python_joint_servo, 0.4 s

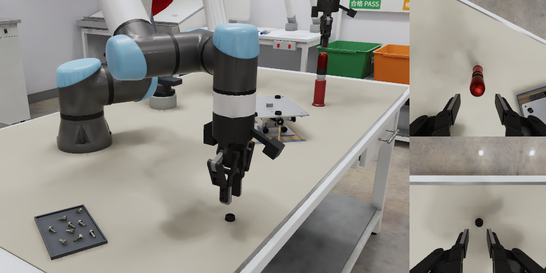R joints -26 20 111 130 90 -26, 603 -538 66, -1 0 -100, 0 -100 0, 32. L joints -7 -12 118 106 90 17, 465 335 232, -1 0 -100, 40 -91 0, 60. Camera 962 -1166 433, -52 78 -34, 83 56 0
right.servo_j([-0.457, 0.347, 1.933, 2.274, 1.567, -0.457])
right.gripper.move(0.032)
left.servo_j([-0.127, -0.206, 2.055, 1.854, 1.574, 0.289])
left.gripper.move(0.060)

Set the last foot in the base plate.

right.servo_j([-0.462, 0.349, 1.938, 2.293, 1.568, -0.462])
